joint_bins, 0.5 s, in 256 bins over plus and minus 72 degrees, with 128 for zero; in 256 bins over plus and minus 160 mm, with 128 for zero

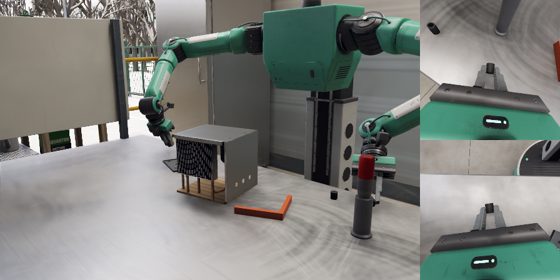R joints 81 65 -118 96 -88 83 -162, 407 -474 34, -49 -11 -86, -22 98 0, 19. L joints 44 80 -102 129 -9 -68 118, 394 438 34, 64 31 -71, 44 -90 1, 18. Torso joints 670. Camera 1343 864 438, -64 -73 -24, -75 67 -3

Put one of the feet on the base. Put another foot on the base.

133 133 132 141 121 124 144 0 140 127 138 137 168 124 107 0 128
